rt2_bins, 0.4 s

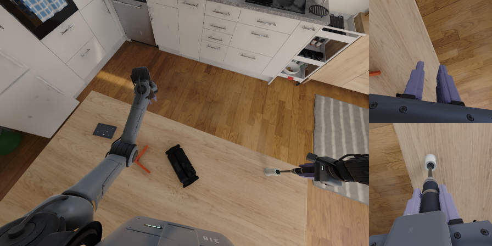R 317 -520 269, 0 0 -100, -98 20 0, 30. L 591 279 214, 0 0 -100, 72 -69 0, 24. Base. Head 10 68. Camera 216 10 865, 37 7 -93, 18 -98 0

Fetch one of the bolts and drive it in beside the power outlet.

0 128 128 132 128 128 128 252 128 128 128 128 128 128 190 128 128 128 128 128
